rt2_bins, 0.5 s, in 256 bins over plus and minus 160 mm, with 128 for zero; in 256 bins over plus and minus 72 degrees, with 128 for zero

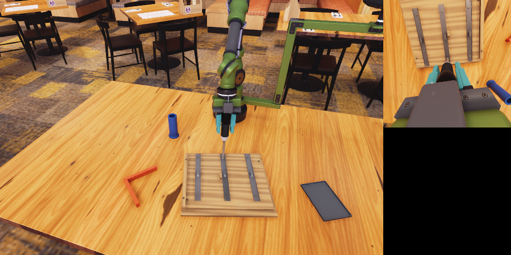R 341 41 164, 23 6 -97, 35 -94 2, 39. Camera 1059 164 720, -75 -26 -60, -31 95 -2

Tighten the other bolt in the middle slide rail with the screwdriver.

0 127 128 124 128 128 128 176
